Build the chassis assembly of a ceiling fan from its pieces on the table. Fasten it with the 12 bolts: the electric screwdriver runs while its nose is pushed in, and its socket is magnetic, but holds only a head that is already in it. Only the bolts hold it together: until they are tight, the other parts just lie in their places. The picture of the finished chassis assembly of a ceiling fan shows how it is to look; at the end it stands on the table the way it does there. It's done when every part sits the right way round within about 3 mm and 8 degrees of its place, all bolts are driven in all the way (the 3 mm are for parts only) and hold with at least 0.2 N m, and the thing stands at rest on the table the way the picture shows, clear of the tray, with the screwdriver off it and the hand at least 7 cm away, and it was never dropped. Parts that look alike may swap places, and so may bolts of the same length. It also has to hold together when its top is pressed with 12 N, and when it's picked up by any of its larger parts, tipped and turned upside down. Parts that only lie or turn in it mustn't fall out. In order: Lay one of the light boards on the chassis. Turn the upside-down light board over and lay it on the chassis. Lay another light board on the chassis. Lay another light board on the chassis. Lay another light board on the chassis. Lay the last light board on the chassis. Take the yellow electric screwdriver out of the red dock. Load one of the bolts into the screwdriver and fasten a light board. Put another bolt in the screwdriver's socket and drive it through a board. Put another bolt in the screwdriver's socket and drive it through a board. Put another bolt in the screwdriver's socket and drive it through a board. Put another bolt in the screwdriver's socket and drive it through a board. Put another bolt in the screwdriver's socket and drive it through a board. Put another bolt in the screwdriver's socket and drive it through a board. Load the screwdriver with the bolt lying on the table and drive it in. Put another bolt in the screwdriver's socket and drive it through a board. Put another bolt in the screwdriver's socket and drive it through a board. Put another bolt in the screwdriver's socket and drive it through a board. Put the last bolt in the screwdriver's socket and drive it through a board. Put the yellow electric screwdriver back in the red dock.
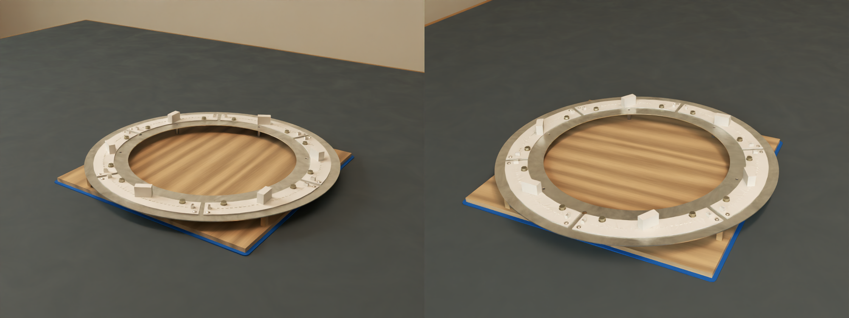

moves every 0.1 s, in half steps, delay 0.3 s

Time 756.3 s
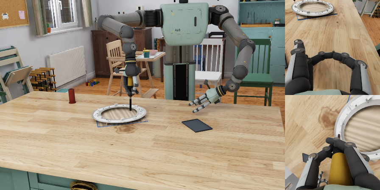C516 R483614651503596472444525579021t500498643i523493641m500537647r477490640e445529733 L570643683416549525528500596000t500509628i523416643m500496630r477422645e654573730

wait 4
Lt500495497
hold
hold
Lm500506497
